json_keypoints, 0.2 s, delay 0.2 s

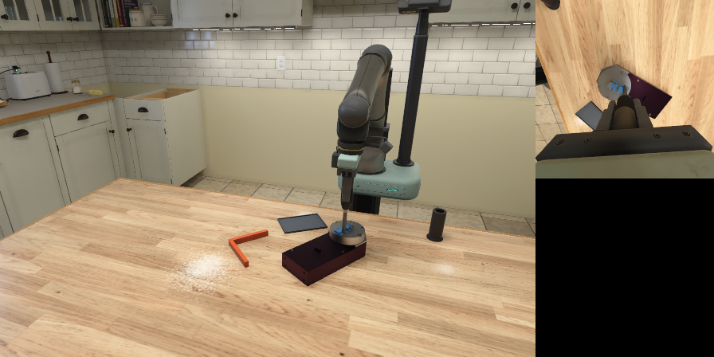R 632 -5 199, 0 0 -100, 100 0 0, 30. Base. Camera 1518 95 608, -87 -32 -38, -34 94 -2
{"arm": {"points": [632.1, -4.0, 318.7, 607.1, -4.6, 198.6, 657.4, -4.7, 198.7]}, "base": [0.0, 0.0, 0.000]}

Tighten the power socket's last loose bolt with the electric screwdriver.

{"arm": {"points": [632.4, -3.8, 314.2, 622.0, -3.7, 194.2, 642.4, -3.8, 194.2]}, "base": [0.0, -0.1, 0.000]}
